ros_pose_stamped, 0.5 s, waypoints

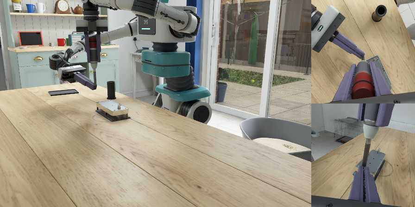R 453 93 856, -48 80 -35, 86 51 0, 2. L 446 105 977, -1 0 -100, -98 19 1, 31. Base. Camera 763 1348 1112, -43 -87 -26, -90 44 0
right_pose: {position: {x: 0.4526, y: 0.0927, z: 0.8561}, orientation: {x: -0.409, y: -0.714, z: -0.281, w: 0.494}}
right_gripper: {position: 0.0016}
left_pose: {position: {x: 0.4460, y: 0.1050, z: 0.9765}, orientation: {x: 0.638, y: -0.770, z: -0.002, w: 0.003}}
left_gripper: {position: 0.0312}
base: {forward: 0.0000, left: 0.0000, turn_left: 0.000}

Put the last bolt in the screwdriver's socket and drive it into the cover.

right_pose: {position: {x: 0.4524, y: 0.0930, z: 0.8569}, orientation: {x: -0.409, y: -0.714, z: -0.281, w: 0.494}}
right_gripper: {position: 0.0166}
left_pose: {position: {x: 0.4453, y: 0.1054, z: 0.9764}, orientation: {x: 0.637, y: -0.771, z: -0.001, w: 0.004}}
left_gripper: {position: 0.0000}
